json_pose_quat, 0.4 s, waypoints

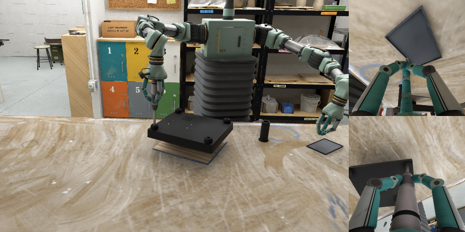R 564 -463 243, 4 -5 -100, -96 -29 -2, 24, tips 0 -19 146, 17 10 146, -17 10 146. L 597 326 61, -4 -27 -96, 93 33 -14, 0, tips 0 3 145, 4 -2 145, -5 -4 147. Base. Camera 1737 -536 641, -92 12 -38, 13 99 1
{"right": {"position": [0.564, -0.463, 0.243], "rotation": [0.009, 0.804, -0.594, 0.031], "gripper": 0.024, "thumb": [0.000, -0.019, 0.146], "index": [0.017, 0.010, 0.146], "middle": [-0.017, 0.010, 0.146]}, "left": {"position": [0.597, 0.326, 0.061], "rotation": [0.061, 0.563, 0.814, -0.126], "gripper": 0.000, "thumb": [0.000, 0.003, 0.145], "index": [0.004, -0.002, 0.145], "middle": [-0.005, -0.004, 0.147]}, "base": [0.000, 0.000, 0.000]}

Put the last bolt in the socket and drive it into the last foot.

{"right": {"position": [0.562, -0.469, 0.265], "rotation": [0.017, 0.804, -0.594, 0.027], "gripper": 0.021, "thumb": [0.000, 0.011, 0.126], "index": [-0.019, -0.011, 0.116], "middle": [0.019, -0.011, 0.115]}, "left": {"position": [0.600, 0.324, 0.060], "rotation": [0.060, 0.563, 0.815, -0.126], "gripper": 0.050, "thumb": [0.000, -0.026, 0.122], "index": [-0.031, 0.018, 0.109], "middle": [0.034, 0.020, 0.106]}}
